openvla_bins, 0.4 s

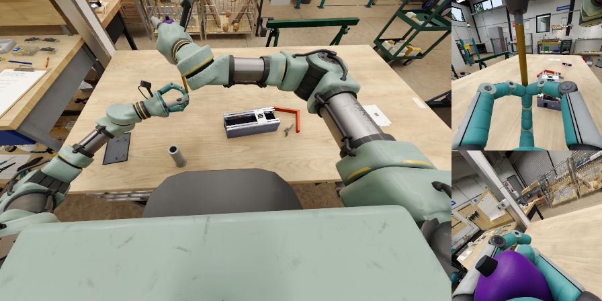R -185 -346 434, -54 -71 45, 40 26 88, 10, tips 0 0 137, -14 -8 56, 18 -12 84. L -138 -205 553, 89 -40 21, 40 48 -78, 0, tips 0 8 132, 5 -6 132, -8 -4 132. Base. Camera 573, 0 -49 -87

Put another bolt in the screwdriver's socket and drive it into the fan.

128 128 128 128 128 128 0 128 128 128 128 128 128 128 128 128 128 128 128 128 128 128 1 128 128 128 128 128 128 128 128 128 128 128 128
